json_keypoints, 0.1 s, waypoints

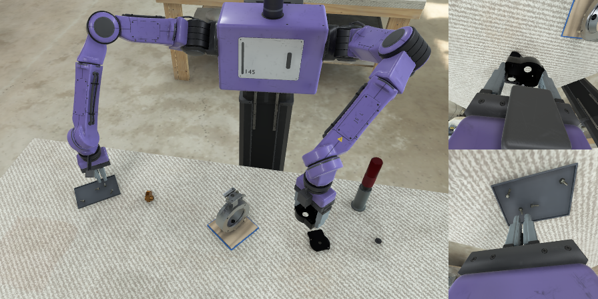R 381 -564 40, -5 -2 -100, 49 -87 -1, 9. L 556 137 182, 0 0 -100, -74 -67 0, 68. Camera 1136 -5 1008, -69 -10 -72, -12 99 -3
{"right": {"points": [387.5, -561.7, 159.8, 374.0, -551.8, 40.1, 388.3, -577.0, 39.9]}, "left": {"points": [557.0, 136.7, 302.2, 523.7, 107.3, 182.3, 589.1, 166.6, 182.2]}}

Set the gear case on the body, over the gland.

{"right": {"points": [387.6, -561.8, 160.6, 374.0, -551.6, 40.9, 388.6, -577.3, 40.7]}, "left": {"points": [539.6, 48.4, 326.7, 510.0, 22.0, 206.8, 567.8, 74.8, 206.5]}}
